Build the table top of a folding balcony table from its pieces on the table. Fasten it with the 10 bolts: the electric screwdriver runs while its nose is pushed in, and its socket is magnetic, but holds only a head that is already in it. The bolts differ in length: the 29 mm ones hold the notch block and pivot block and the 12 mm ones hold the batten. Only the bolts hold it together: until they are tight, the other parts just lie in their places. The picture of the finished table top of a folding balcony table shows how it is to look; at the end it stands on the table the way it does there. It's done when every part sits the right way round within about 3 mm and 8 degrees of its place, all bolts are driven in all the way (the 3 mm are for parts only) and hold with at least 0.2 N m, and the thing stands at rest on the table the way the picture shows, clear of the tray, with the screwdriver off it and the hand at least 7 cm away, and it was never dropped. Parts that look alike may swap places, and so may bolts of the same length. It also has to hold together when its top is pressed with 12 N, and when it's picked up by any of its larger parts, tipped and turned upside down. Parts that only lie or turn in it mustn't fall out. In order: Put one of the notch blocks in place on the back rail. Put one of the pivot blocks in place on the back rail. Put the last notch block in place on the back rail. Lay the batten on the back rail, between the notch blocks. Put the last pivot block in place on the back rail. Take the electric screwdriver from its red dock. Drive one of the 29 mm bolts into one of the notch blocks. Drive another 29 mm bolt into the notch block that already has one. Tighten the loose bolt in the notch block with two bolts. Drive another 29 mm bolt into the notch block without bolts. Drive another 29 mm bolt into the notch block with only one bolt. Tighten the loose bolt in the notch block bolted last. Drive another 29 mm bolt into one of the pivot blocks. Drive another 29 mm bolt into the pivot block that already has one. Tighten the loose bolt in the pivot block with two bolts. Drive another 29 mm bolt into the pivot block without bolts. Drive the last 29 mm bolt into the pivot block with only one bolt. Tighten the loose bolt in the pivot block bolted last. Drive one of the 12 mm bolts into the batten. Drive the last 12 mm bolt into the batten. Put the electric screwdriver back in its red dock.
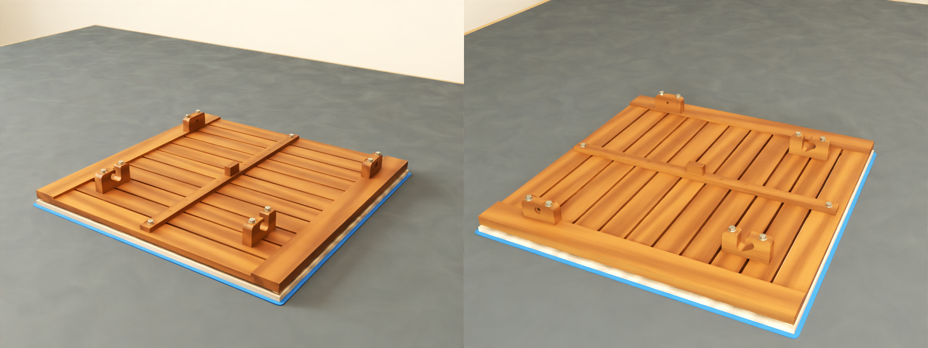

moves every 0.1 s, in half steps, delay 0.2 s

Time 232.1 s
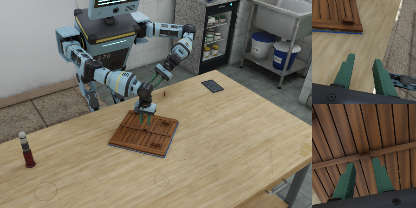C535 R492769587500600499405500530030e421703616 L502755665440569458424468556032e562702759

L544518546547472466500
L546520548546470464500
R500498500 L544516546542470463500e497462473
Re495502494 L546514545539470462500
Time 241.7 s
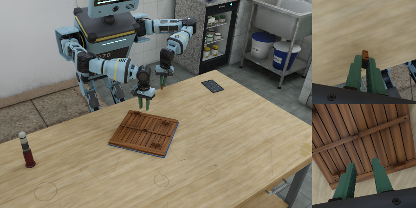C535 R489749599500600500410500544028e413689612 L515763679483598490403482482010e561689749

R488416556501520501500 L461442465495446545500
R490412552503520500500 L464438465499448547500
R486412553503518500500 L464436465500450548500
R484410554501518501500 L462436464503452551500
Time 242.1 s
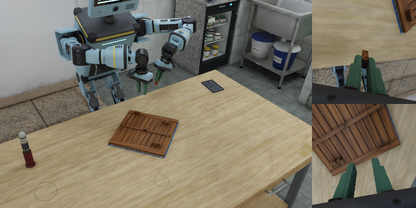C535 R486729611500600499417501556028e409678612 L506749671460588474429452448010e561689754

R486408556501518501500 L464438463507454553500
R487410555500518500500 L465438461510456556500e500502500
R483414550500518500500 L465438461511460557500
R485414549501518501500 L465438464514464557500
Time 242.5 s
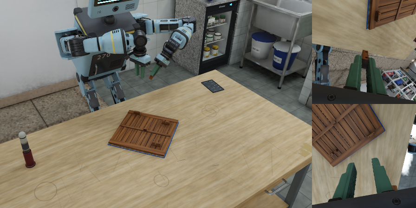C535 R483710623500600500426500567028e407667615 L498735663440569460474436428010e561690755

R489416550501518501500 L465436467516468560500
R490416549500518500500 L469432469516472560500
R487418549500518500500 L470430470521474562500
R488438543501514501500e497466532 L468428470522478564500
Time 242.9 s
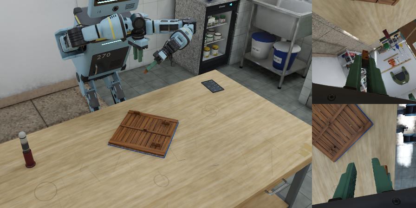C535 R480691633500600500436500577028e406656621 L491721655426545450521444419010e561693754

R488466532501510501500 L468428467522484564500e501520475
R492496521500508500500 L468430467521488562500
R497516511 L470432470519490558500
R498528504 L476452476519494548500
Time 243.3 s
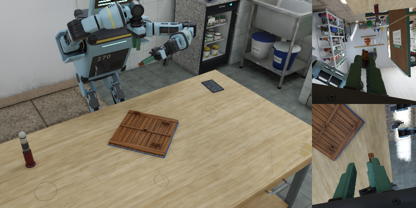C535 R477683641500600500443500582028e406652626 L483703648418513444553481418010e561697749

R501526501 L485470484512498535500
R503516500 L492484491507500520500
hold
hold
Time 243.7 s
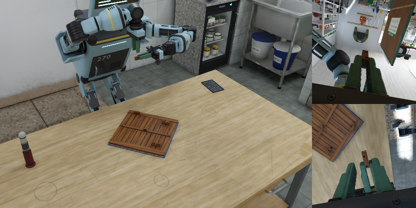C535 R478688642500600500443500582028e405653624 L481698645418500443557500418010e561702744

hold
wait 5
B506497500
B518492500
B530486500
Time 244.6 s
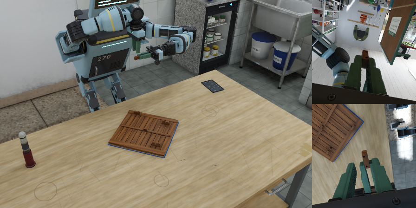C535 R477688642500600500443500582028e406653623 L480698645417500444556500417010e561702743

B541481500
L500502492500500500500 B549477500
L500500497 B554475500
B556474500
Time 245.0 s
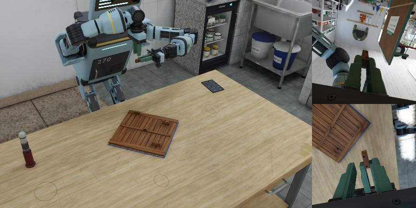C535 R480688626500600500443500582028e409653605 L483698629418500443557500418010e564702725

B555474500
B551476500
B545479500
B536484500
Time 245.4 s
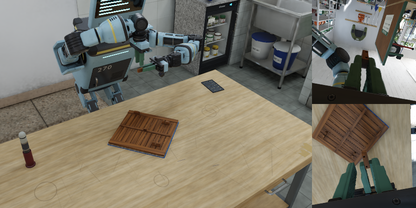C535 R485688599500600500443500582028e413653579 L488698603418500443557500418010e568702699

B525489500
B512494500
hold
hold
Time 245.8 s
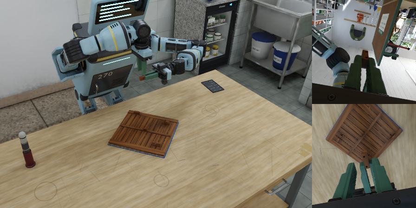C535 R488688583500600500443499582028e415653566 L491698586418500443557500418010e571702687

hold
hold
hold
hold
